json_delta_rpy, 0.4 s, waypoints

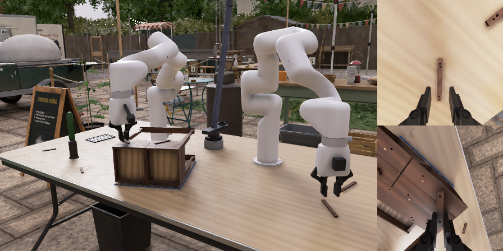R 567 -53 194, 0 0 -100, 92 -39 0, 11. L 362 687 71, 0 0 -100, -61 79 0, 32. Camera 1466 958 544, -77 -59 -23, -60 80 -3

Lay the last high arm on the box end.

{"right": {"position": {"x": 0.9, "y": 0.1, "z": -9.7}, "grip": 0.00}}
